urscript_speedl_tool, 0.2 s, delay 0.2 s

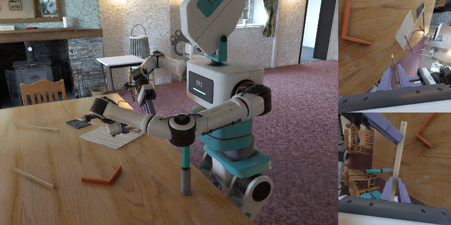R -75 500 1220, 29 70 -65, -28 71 65, 16. L -196 495 1156, 18 62 76, -29 -71 65, 21. Base. Camera 1477, -1 35 94, 100 2 0

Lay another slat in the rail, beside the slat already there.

speedl(in_tool([0.000, 0.000, 0.000, 0.00, 0.00, 0.00]), a=5) # right
rq_move(255) # right
speedl(in_tool([-0.002, 0.004, -0.043, 0.00, 0.00, 0.00]), a=5) # left
rq_move(196) # left
set_base([0.000, 0.000, 0.00])
